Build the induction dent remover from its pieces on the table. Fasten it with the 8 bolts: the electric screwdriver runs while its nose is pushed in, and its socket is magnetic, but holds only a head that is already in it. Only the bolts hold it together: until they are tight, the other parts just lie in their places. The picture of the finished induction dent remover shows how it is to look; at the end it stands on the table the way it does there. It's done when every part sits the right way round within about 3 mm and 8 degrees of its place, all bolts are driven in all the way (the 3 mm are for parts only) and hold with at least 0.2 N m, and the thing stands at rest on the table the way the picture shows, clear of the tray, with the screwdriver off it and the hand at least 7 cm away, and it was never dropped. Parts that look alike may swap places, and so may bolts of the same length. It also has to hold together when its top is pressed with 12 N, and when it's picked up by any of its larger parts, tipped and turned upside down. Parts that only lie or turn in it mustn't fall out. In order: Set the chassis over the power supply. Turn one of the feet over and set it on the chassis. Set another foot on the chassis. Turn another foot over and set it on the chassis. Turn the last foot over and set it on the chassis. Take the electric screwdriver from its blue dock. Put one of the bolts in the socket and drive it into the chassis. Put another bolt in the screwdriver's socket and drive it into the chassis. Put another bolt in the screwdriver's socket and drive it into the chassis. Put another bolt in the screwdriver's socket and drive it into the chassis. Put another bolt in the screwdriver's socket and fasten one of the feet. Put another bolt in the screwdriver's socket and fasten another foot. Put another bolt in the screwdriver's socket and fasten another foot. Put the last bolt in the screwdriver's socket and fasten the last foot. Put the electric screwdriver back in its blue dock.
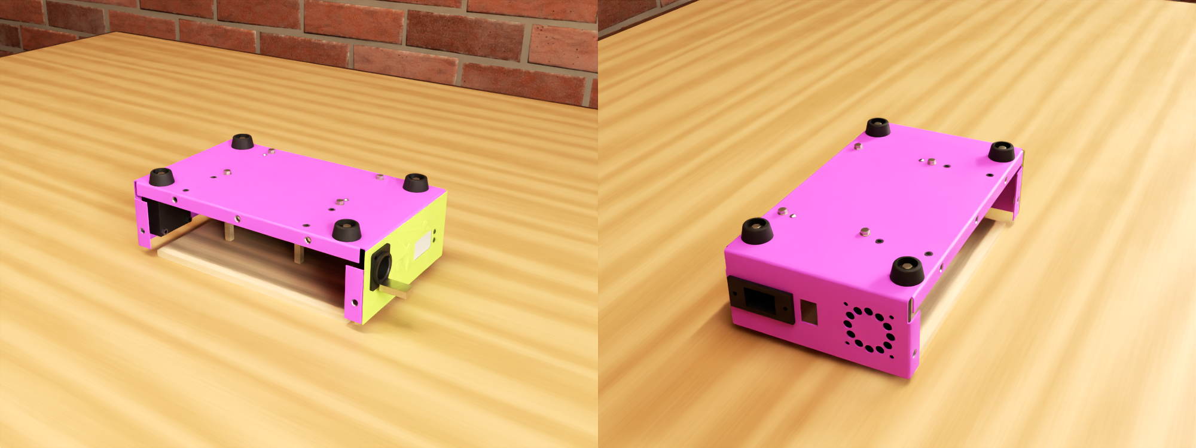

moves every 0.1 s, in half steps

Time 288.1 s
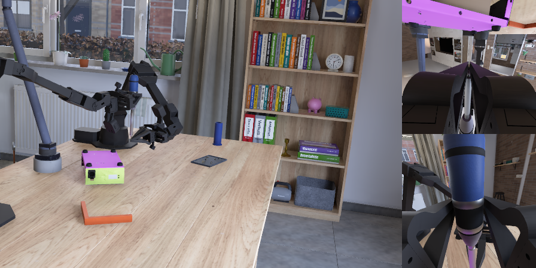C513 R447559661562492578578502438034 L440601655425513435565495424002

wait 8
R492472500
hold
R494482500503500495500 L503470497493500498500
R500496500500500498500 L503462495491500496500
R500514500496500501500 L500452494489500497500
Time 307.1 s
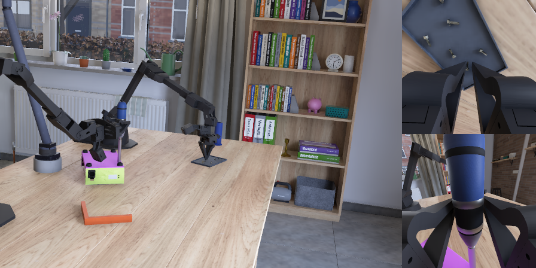C513 R440581646564494577577501436034 L514630716503600501527500404009

hold
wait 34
L507494502
L507498504
L507502504
L506506507
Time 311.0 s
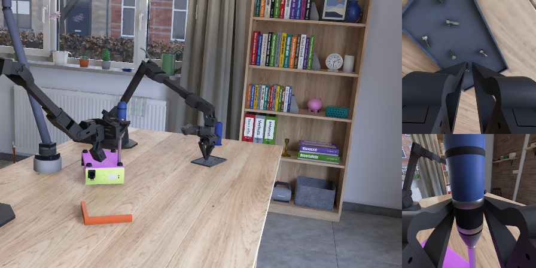C513 R440582646564494577577501436034 L514631716503600501527500404009

L506506507
L505504505
L507500504
L507500502
hold
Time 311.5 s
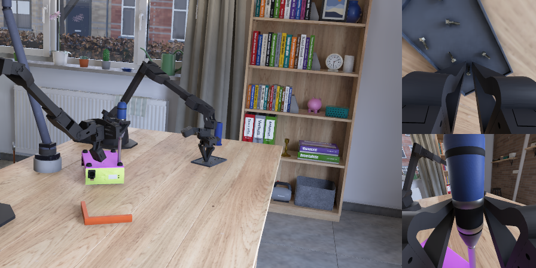C513 R440582646564494577577501436034 L514633716503600501527500404009

hold
hold
hold
hold
hold
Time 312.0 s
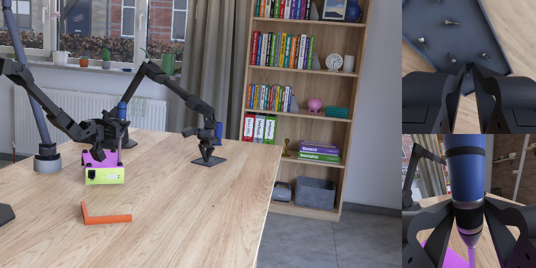C513 R440582646564494577577501436034 L514633716503600501527500404009

hold
hold
hold
L507494502500500498491
hold
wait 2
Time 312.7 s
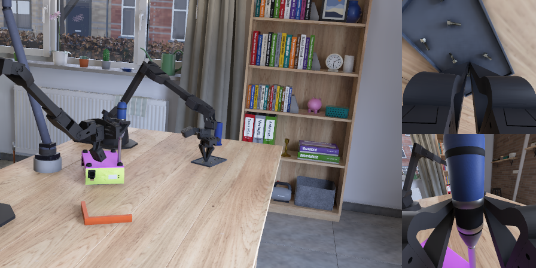C513 R440582646564494577577501436034 L514633717503600501527500404001

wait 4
L508488498
L513468495496500493500
L518448491496500491500
L519436493
L519426493495500489500
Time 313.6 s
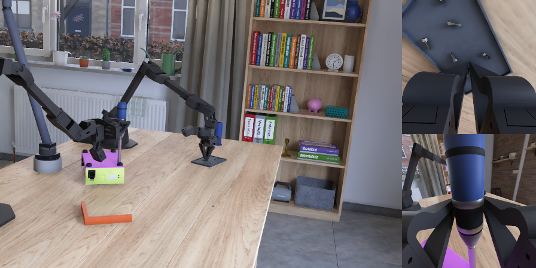C513 R440582646564494577577501436034 L515632716502600501527501404002

L517426494
L515432494
hold
hold
hold
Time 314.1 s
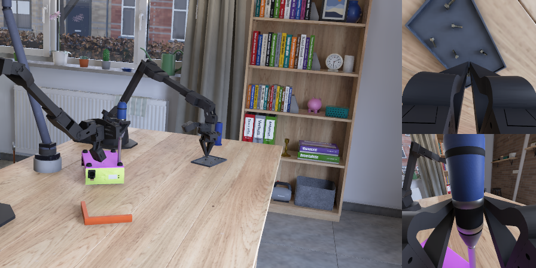C513 R440582646564494577577501436034 L515627717503600501527500404002

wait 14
L507458486492500494500
L496456476491498496500
L478452462486498503500
L460448446482496511500
L432444426476496520500
